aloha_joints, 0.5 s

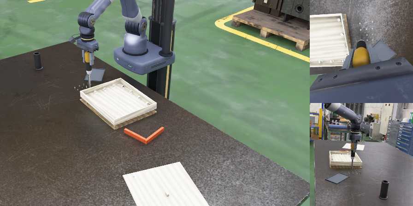R joints -18 33 78 0 68 8, 513 150 171, 0 0 -100, 18 -98 0, 36. Torso joints 430. Base. Camera 1514 1648 1062, -60 -59 -54, -73 68 5
[-0.318, 0.579, 1.369, 0.005, 1.190, 0.138, 0.33, 0.430, 0.000, 0.000, 0.000]

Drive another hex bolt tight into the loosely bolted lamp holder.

[-0.318, 0.581, 1.375, 0.005, 1.182, 0.139, 0.00, 0.430, 0.000, 0.000, 0.000]
